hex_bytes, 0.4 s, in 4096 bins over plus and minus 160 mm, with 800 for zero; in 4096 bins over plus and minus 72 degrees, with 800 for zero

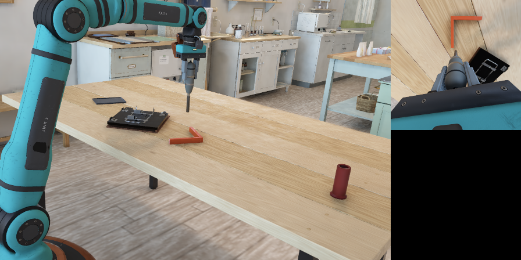R -2 307 1547, 0 100 -1, -84 0 -55, 37. Base. Camera 1297, 2 32 95, 100 -7 0

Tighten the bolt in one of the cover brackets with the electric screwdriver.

39E8E3830800800800C25800800800
